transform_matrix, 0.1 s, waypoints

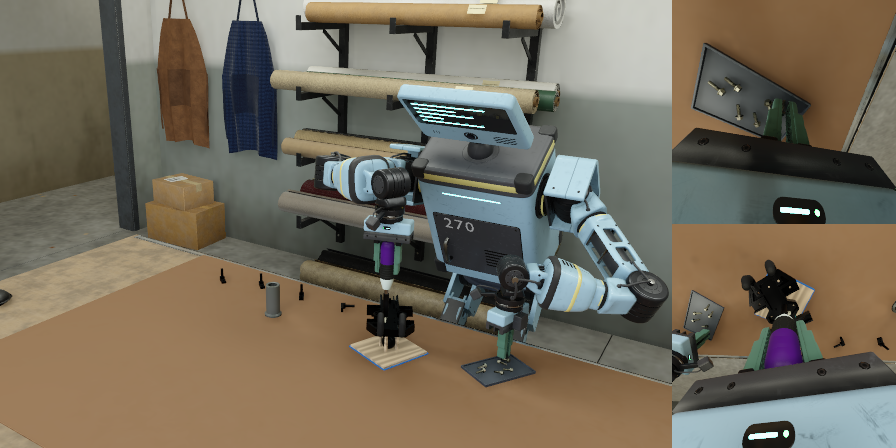R 554 -51 228, 2 1 -100, 26 -97 0, 35. L 428 213 27, 0 0 -100, -97 23 0, 8. Base. Camera 1859 638 822, -80 -51 -31, -54 84 2
right matrix: 0.965 0.260 0.020 0.554 0.260 -0.966 0.010 -0.051 0.022 -0.004 -1.000 0.228; gripper: 0.035
left matrix: -0.233 -0.972 0.000 0.428 -0.972 0.233 -0.003 0.213 0.003 0.000 -1.000 0.027; gripper: 0.008
base: 0.000 0.000 0.000

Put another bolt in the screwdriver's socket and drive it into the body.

right matrix: 0.965 0.260 0.022 0.554 0.260 -0.966 0.004 -0.051 0.022 0.002 -1.000 0.230; gripper: 0.000
left matrix: -0.228 -0.974 0.002 0.428 -0.974 0.227 -0.010 0.214 0.009 -0.005 -1.000 0.020; gripper: 0.009
